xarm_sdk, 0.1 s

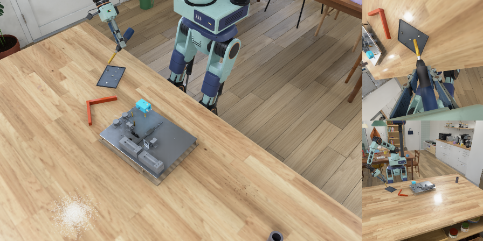R 341 -221 856, 4 58 -81, -18 -79 -58, 29. Base. Camera 1014 911 1765, -45 -48 -75, -72 69 0
arm.set_servo_cartesian([340.9, -221.4, 856.5, -144.5, 4.2, -10.0])
arm.set_gripper_position(180)
base.move(0.0, 0.0, 0.0)

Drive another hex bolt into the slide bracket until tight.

arm.set_servo_cartesian([339.5, -222.9, 843.5, -144.6, 4.0, -9.6])
arm.set_gripper_position(3)
